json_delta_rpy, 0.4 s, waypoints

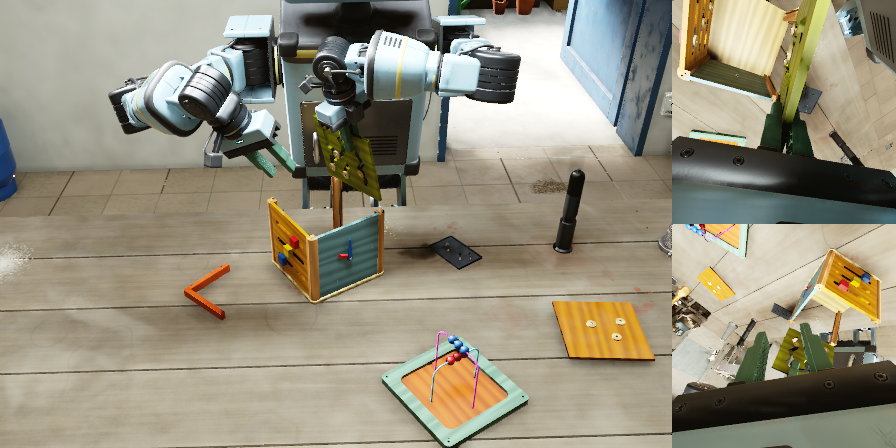R 489 -159 405, -20 54 -82, -38 -81 -44, 38. L 289 -18 345, -17 18 -97, -64 73 24, 7. Base. Camera 1605 -61 1049, -82 0 -57, 2 100 -2

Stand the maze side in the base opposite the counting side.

{"right": {"position": {"x": 0.2, "y": 0.1, "z": -1.9}, "rotation": {"roll": 0.0, "pitch": 0.2, "yaw": -0.1}}, "left": {"position": {"x": -11.3, "y": -1.3, "z": -14.5}, "rotation": {"roll": 1.9, "pitch": 3.8, "yaw": -9.0}, "grip": 0.00}}
